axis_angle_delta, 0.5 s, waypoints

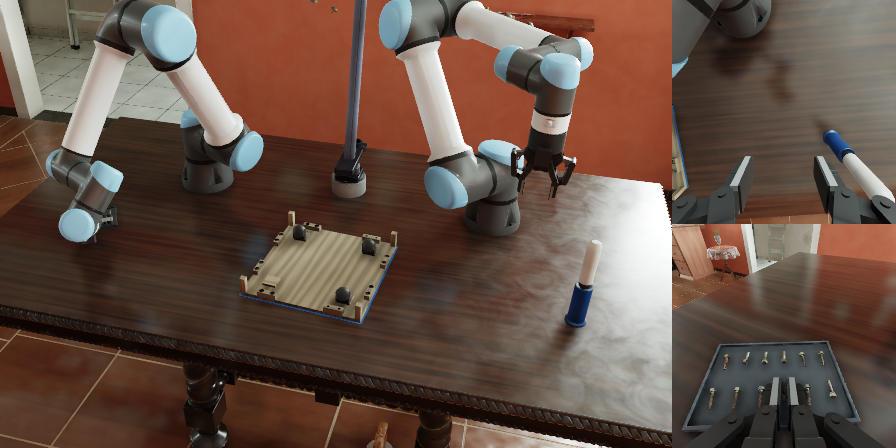R 376 -621 26, -76 -42 -51, -48 88 0, 6. L 329 504 276, 0 0 -100, 9 100 0, 56. Camera 1724 401 1075, -80 -20 -56, -25 97 1

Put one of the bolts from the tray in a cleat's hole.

right position: -0.2 2.2 2.5; rotation: 0.24 -0.42 0.88 6.1; gripper: 0.0
